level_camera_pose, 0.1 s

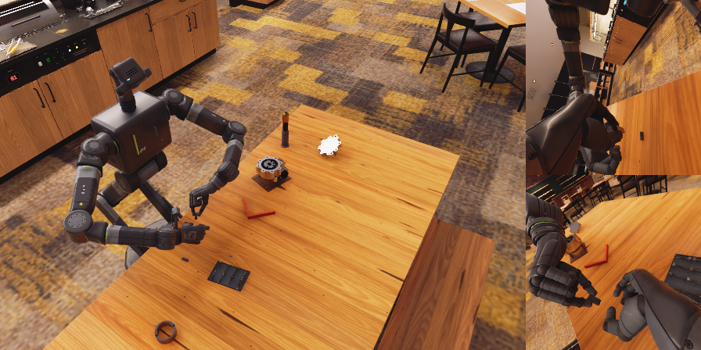R -302 1253 1069, -17 55 82, 96 26 2, 10, tips 17 29 106, 17 65 108, 7 43 69, -10 41 60, -22 40 54. L -302 1229 1113, -18 78 -60, 96 27 7, 0, tips 16 -35 125, 17 -56 126, 7 -45 64, -10 -42 58, -21 -41 52. Base. Camera 1383, -1 67 74, 100 2 0
R425813517483555582596526502010t500500500i500500500m500500500r500500500l500500500 L425807528482578440596527507000t500500500i500500500m500500500r500500500l500500500 B500500500

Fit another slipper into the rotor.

R425811512482557580597525505010m499501504r500499505l501500504 L427803532483578440596528510000t501491497i501509497
